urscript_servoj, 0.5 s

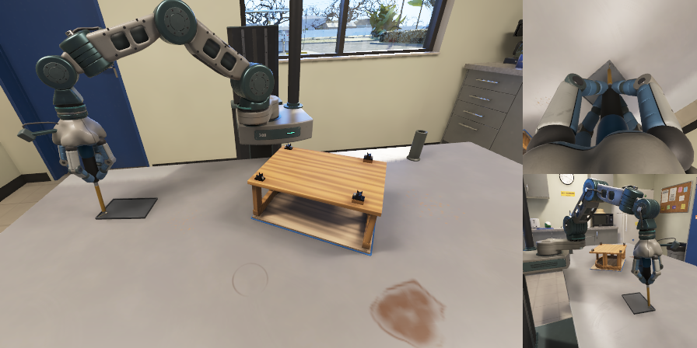R joints 18 52 44 71 -3 60 116, 403 -522 135, 5 -7 -100, -100 5 -6, 16, tips 0 -17 154, 17 0 155, 0 18 155, -17 0 155. Torso joints 571. Base. Camera 1024 -125 448, -86 10 -51, 14 99 -4
servoj([0.3122, 0.9057, 0.7735, 1.2351, -0.0559, 1.0482, 2.0188])
rq_move(230)
set_thumb([0.000, -0.017, 0.154])
set_index([0.017, 0.000, 0.155])
set_middle([0.000, 0.018, 0.155])
set_ring([-0.017, 0.000, 0.155])
set_torso([0.571])
set_base([0.000, 0.000, 0.0000])

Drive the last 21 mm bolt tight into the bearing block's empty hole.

servoj([0.0062, 1.4243, 0.5194, 1.8146, -0.2429, 0.3799, 1.9280])
rq_move(253)
set_thumb([0.000, 0.001, 0.144])
set_index([-0.012, 0.000, 0.135])
set_middle([0.001, -0.016, 0.129])
set_ring([0.014, 0.000, 0.134])
